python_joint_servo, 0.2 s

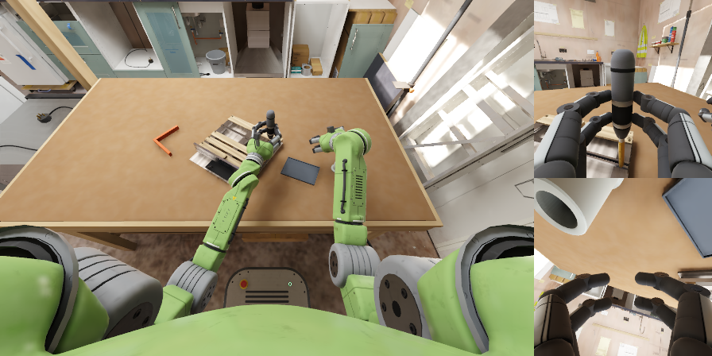R joints 5 -26 74 68 27 -81 -95, 631 -233 869, 74 0 -67, -26 92 -29, 30, tips 18 -23 131, 18 23 131, -18 23 131, -18 -23 131. L joints -21 -26 54 75 -3 -14 100, 635 -14 920, 94 -34 0, -34 -94 1, 24, tips 18 19 145, 18 -21 146, -18 -21 146, -18 19 146. Torso joints 587. Base. Head 0 58. Camera 101 -1 1419, 53 0 -85, 0 -100 0
right.servo_j([0.094, -0.454, 1.295, 1.189, 0.479, -1.417, -1.659])
right.gripper.move(0.030)
right.move_thumb(0.018, -0.023, 0.131)
right.move_index(0.018, 0.023, 0.131)
right.move_middle(-0.018, 0.023, 0.131)
right.move_ring(-0.018, -0.023, 0.131)
left.servo_j([-0.375, -0.454, 0.938, 1.302, -0.057, -0.245, 1.750])
left.gripper.move(0.024)
left.move_thumb(0.018, 0.019, 0.145)
left.move_index(0.018, -0.021, 0.146)
left.move_middle(-0.018, -0.021, 0.146)
left.move_ring(-0.018, 0.019, 0.146)
torso.move(0.587)
base.move(0.000, 0.000, 0.000)
head.move(0.000, 1.011)

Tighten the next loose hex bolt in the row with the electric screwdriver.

left.servo_j([-0.376, -0.457, 0.947, 1.307, -0.052, -0.260, 1.751])
left.gripper.move(0.009)
left.move_thumb(0.018, -0.011, 0.130)
left.move_index(0.018, 0.025, 0.117)
left.move_middle(-0.018, 0.025, 0.116)
left.move_ring(-0.018, -0.023, 0.120)
